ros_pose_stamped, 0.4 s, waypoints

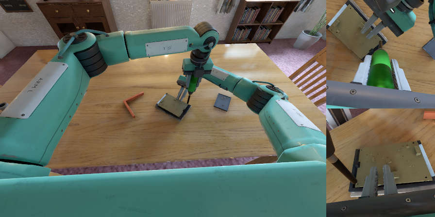R 577 -123 48, -71 50 -50, 58 82 0, 11. L 551 -164 180, 0 0 -100, 0 -100 0, 35. Base. Head -3 54. Camera 130 -6 585, 58 -3 -81, -5 -100 0
right_pose: {position: {x: 0.5769, y: -0.1226, z: 0.0478}, orientation: {x: -0.261, y: -0.826, z: -0.151, w: 0.476}}
right_gripper: {position: 0.0107}
left_pose: {position: {x: 0.5513, y: -0.1643, z: 0.1798}, orientation: {x: 1.000, y: -0.001, z: 0.001, w: 0.001}}
left_gripper: {position: 0.0346}
base: {forward: 0.0000, left: 0.0000, turn_left: 0.000}
head: {pan: -0.054, tilt: 0.944}

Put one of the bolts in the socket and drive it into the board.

right_pose: {position: {x: 0.5767, y: -0.1225, z: 0.0483}, orientation: {x: -0.267, y: -0.823, z: -0.155, w: 0.476}}
left_pose: {position: {x: 0.5518, y: -0.1645, z: 0.1735}, orientation: {x: 1.000, y: -0.009, z: -0.001, w: 0.002}}
left_gripper: {position: 0.0000}
base: {forward: 0.0000, left: -0.0003, turn_left: 0.001}
